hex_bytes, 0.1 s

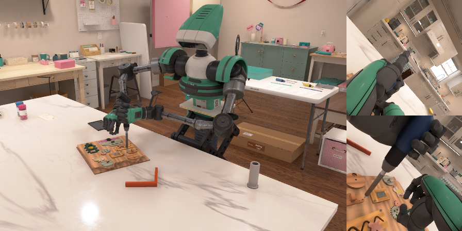R -292 617 1417, -10 94 -33, -27 -35 -90, 4, tips 18 34 106, 18 61 108, 6 43 74, -10 41 65, -22 39 59. L -279 471 1401, -97 -8 24, 24 3 97, 0, tips 64 -96 79, 22 -37 73, 5 -36 73, -11 -29 66, -28 -38 71. Base. Camera 713, 1 34 94, 100 -2 0

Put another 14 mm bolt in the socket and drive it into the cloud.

800800800800800800F638008008008008008008008008008008008008008008007E78007FC800800800FFF800800800800800800800800800800800800800800800800800800
